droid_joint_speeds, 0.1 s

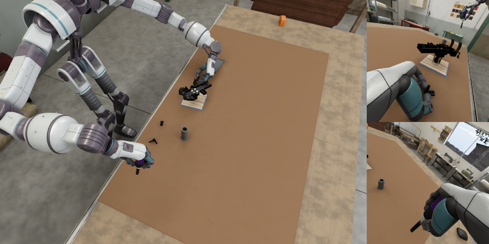R joints 68 73 -39 89 89 -65 -17, 719 -559 1093, 1 0 -100, 91 42 1, 25, tips 22 37 152, 33 82 154, 9 83 153. L joints 53 46 -46 67 113 -74 -34, 636 303 761, -54 -46 -71, -70 71 8, 4, tips 24 -41 133, 26 -76 135, 9 -56 79. Torso joints 509. Base. Camera 1092 -922 2033, -25 54 -80, 91 42 0

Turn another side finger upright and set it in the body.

[0.00, 0.00, 0.00, 0.00, 0.00, 0.00, 0.00, 0.92, 0.000, 0.000, 0.000, 0.000, 0.000, 0.000, 0.000, 0.000, 0.000, 0.00, 0.00, 0.00, 0.01, 0.00, 0.00, 0.01, 0.93, 0.000, 0.033, 0.000, -0.004, -0.024, -0.002, 0.000, -0.003, 0.027, 0.000, 0.000, 0.000, 0.00]
